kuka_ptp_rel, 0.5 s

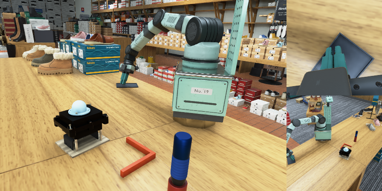R joints 60 77 26 62 -4 55 -115, 454 -394 32, 16 39 -91, 92 -39 0, 6. Camera 81 870 389, 17 -93 -32, -98 -19 4

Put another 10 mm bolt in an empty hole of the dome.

PTP_REL {A1 0.81, A2 -2.50, A3 -1.42, A4 6.38, A5 5.00, A6 -10.28, A7 11.26}
GRIP(5.4)
